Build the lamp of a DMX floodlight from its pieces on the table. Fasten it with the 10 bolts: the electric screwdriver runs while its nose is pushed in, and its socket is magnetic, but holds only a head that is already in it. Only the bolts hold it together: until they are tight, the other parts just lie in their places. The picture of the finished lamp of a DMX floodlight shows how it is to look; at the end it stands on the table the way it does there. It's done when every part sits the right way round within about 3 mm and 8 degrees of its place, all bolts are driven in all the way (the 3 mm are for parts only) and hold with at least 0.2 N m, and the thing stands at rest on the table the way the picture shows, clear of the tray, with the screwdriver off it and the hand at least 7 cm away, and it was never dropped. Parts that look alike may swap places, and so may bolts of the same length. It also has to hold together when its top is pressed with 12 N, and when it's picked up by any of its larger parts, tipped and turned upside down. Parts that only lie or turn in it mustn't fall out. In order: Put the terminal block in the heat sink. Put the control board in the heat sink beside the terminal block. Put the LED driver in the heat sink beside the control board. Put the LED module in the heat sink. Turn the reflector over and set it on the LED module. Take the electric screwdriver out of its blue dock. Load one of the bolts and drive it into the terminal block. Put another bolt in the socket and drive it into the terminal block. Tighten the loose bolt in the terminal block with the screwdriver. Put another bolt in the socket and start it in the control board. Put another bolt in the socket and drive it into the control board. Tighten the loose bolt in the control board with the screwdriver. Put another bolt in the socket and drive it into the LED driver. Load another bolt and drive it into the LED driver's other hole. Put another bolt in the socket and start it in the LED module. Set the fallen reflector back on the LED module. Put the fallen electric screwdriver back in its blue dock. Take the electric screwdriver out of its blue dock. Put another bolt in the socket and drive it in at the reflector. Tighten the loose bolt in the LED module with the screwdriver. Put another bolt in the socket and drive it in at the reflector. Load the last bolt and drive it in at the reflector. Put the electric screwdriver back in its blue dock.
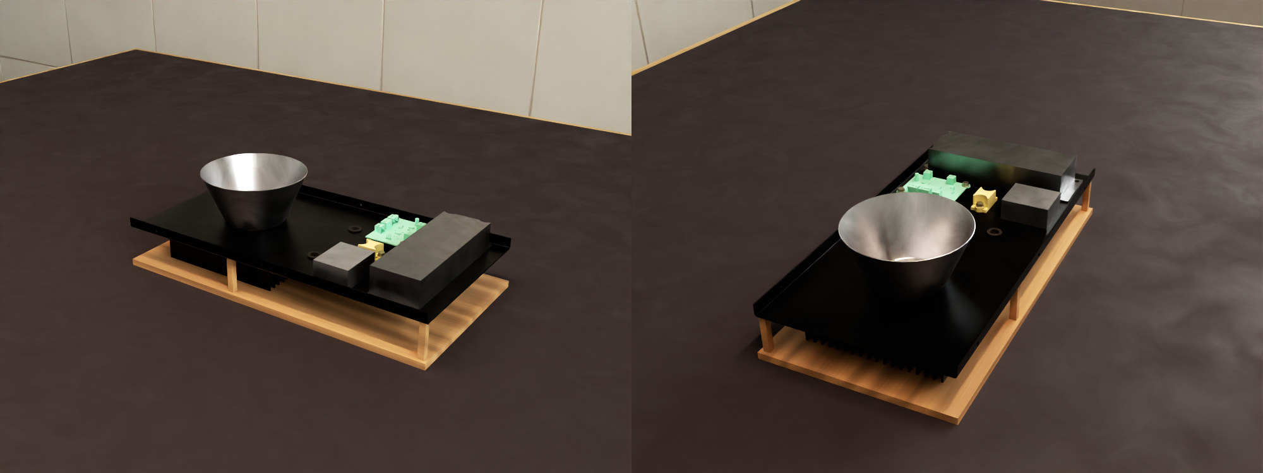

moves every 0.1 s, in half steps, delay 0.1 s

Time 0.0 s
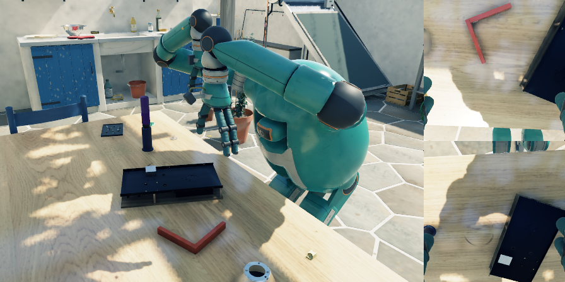C523 R491576532500600500552500415126t500425646i512574647m488574647e454553587 L502582447500600500448500585126t500575645i512426647m488426647e563548411

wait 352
R496502502 L502502497500498500500t500493500i500507500m500507500
R487508506e504494524 L508508488500494500500t500488500i500512500m500512500e518492495
R472518510e509488549 L517520478500488500500t500489500i500511500m500511500e535490490
R453530522e515488576 L527530463500480500500t500491500i500511500m500511500
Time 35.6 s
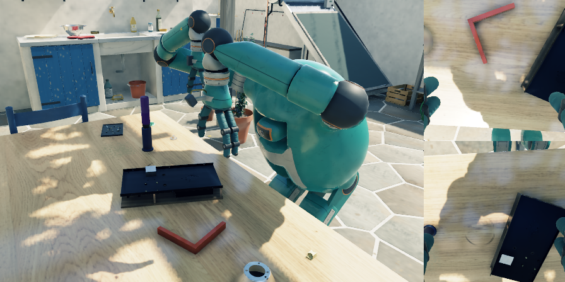C523 R489577533500600500553500415126t500425646i512574647m488574647e454553589 L503583445500600500445500584114t500566646i512435647m488435647e565548411

R436542532e523490594 L537542450500472500500t500493500i500511500m500511500
R427550543e530494601 L544548440500468500500t500494500i500511500m500511500
R428556551 L549556439500466500500t500494500i500511500m500511500
R432556556 L553554441500462500500t500494500i500511498m500511498
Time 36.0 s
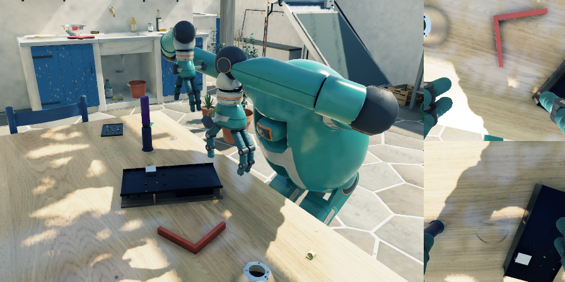C523 R475587540500600500552500415126t500425646i512574647m488574647e459551607 L512593434500600500429500570092t500557646i512448647m488448647e577549407

R437558564 L556556443500462500500t500493499i500511493m500511493
R446558572 L561556447500462500500t500492500i500512488m500512488
R454558578 L565558452500462500500t500491498i500512486m500512486
R464558581 L569558457500462500500t500491494i500511490m500511490
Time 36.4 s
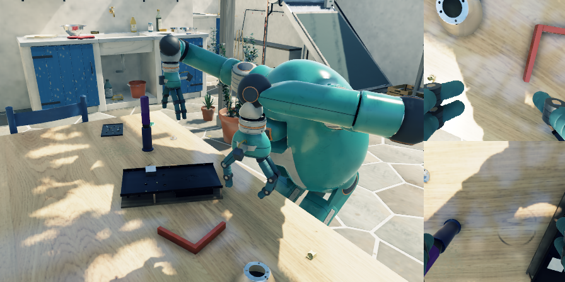C523 R462600554501600500553500415126t500425646i512574647m488574647e466555625 L524605423500600500412500547068t500549646i512464638m488464638e594553404

R473554582 L569558464500462500500t500491491i500511495m500511495
R481548581 L572558473500462500500t500490488i500510498m500510498
R488540569 L578560484500462500500t500489489i500512500m500512500
R493528548 L580558490500462500500t500490493i500505500m500505500
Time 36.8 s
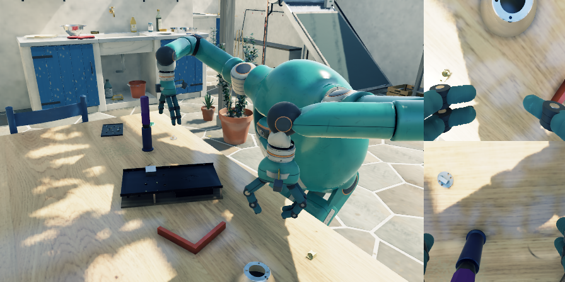C523 R457611571500600500552500415126t500425646i512574647m488574647e481550640 L540618416499600500402499521042t500536635i512476631m488476631e612554406

R496518528 L578558494501462498500t500493497i500505500m500505500
L576558497501464498500t500494499
R501502503 L572560497500466500500t500495500
R500500500 L559564493498468499500t500493500
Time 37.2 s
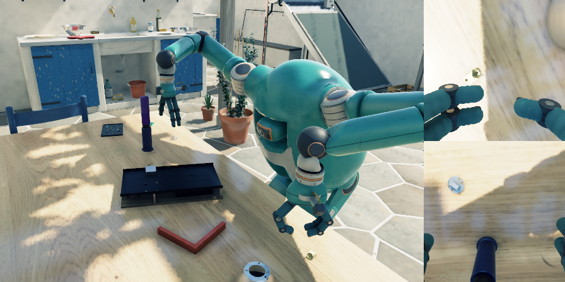C523 R456614577500600500552500415126t500425646i512574647m488574647e487547644 L554629415500600501400500496028t500527630i512482631m488482631e627551412

L543562492498474499500t500494500
L523548494500484500500t500494500
L508532495t500499500i500501500m500501500
Lt500498498i500503499m500503499
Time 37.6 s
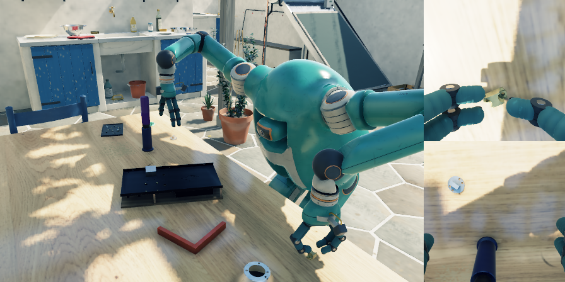C523 R456614577500600500552500415126t500425646i512574647m488574647e487547644 L564642414500600500403500477019t500519630i512483631m488483631e631549415

Lt500496497i500505498m500505498
Lt500498500i500499500m500499500
L500500500i500498501m500498501
hold
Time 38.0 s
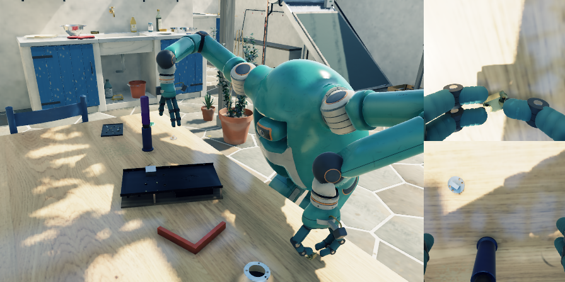C523 R456614577500600500552500415126t500425646i512574647m488574647e487547644 L564643413500600500403500477014t500517628i512486629m488486629e630550414

hold
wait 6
L499504502
L498510503
L498512503
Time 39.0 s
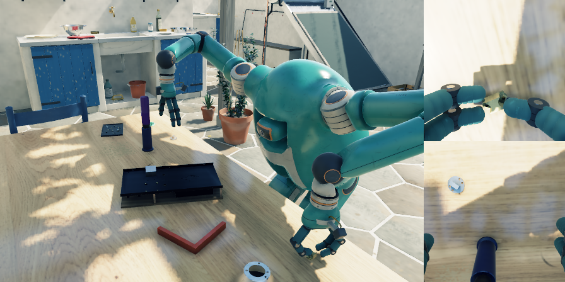C523 R456614577500600500552500415126t500425646i512574647m488574647e487547644 L564644414500600500403500477017t500517629i512484631m488484631e630550414

L500510500
L500506500
hold
hold
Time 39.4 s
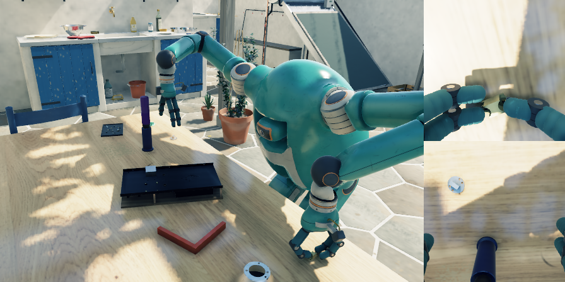C523 R456614577500600500552500415126t500425646i512574647m488574647e487547644 L564645414500600500403500477017t500517629i512484631m488484631e629551413

Lt500496500i500504500m500504500
Lt500495500i500505500m500505500
Lt500495500i500505500m500505500
Lt500496500i500505500m500505500
Lt500497500i500505500m500505500
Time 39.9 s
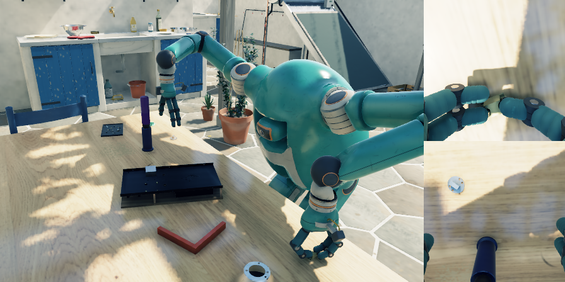C523 R456614577500600500552500415126t500425646i512574647m488574647e487547644 L564645414500600500403500477008t500513629i512488631m488488631e629551413

Lt500497500i500505500m500505500
Lt500502500i500505500m500500499
Lt500500499i500500499m500502498
Lt500498498i500500499m500503498
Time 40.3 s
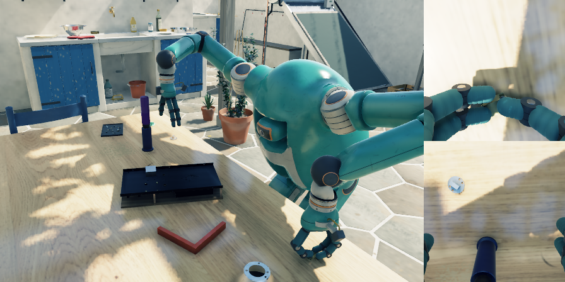C523 R456614577500600500552500415126t500425646i512574647m488574647e487547644 L564645414500600500403500477003t500511630i512493631m488490632e629550413

Lm500502499
Lm500503499
hold
hold
hold
